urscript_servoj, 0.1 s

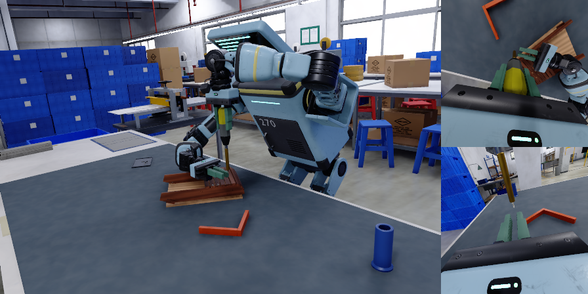R joints 82 17 -68 81 -45 40 -83, 508 125 115, -10 99 -6, 100 10 0, 12. L joints 146 33 -95 94 112 -98 68, 509 154 295, 0 0 -100, 11 -99 0, 33. Torso joints 356. Base. Camera 1129 1002 513, -56 -79 -27, -80 59 -8
servoj([1.4375, 0.2988, -1.1796, 1.4146, -0.7797, 0.6948, -1.4470]) # right
rq_move(227) # right
servoj([2.5489, 0.5726, -1.6518, 1.6375, 1.9575, -1.7072, 1.1841]) # left
rq_move(178) # left
set_torso([0.356])
set_base([0.000, 0.000, 0.0000])

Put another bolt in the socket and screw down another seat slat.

servoj([1.4287, 0.3347, -1.1668, 1.4372, -0.7734, 0.7122, -1.4492]) # right
rq_move(220) # right
servoj([2.5549, 0.5702, -1.6463, 1.6291, 1.9627, -1.7171, 1.1808]) # left
rq_move(254) # left
